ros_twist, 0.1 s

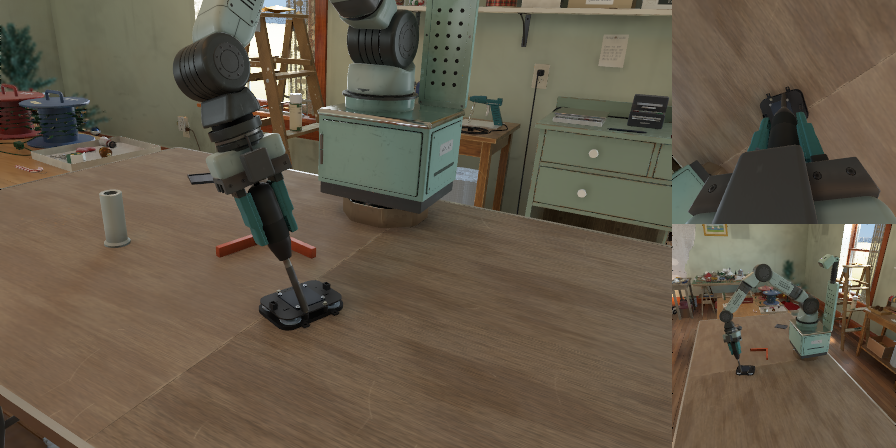R 505 70 144, -13 32 -94, 85 -45 -27, 35. Camera 1023 477 414, -80 -48 -37, -52 85 3

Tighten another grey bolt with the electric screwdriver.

twist: {linear: {x: 0.010, y: -0.009, z: 0.014}, angular: {x: 0.11, y: 0.06, z: 0.01}}
gripper: {position: 0.026}
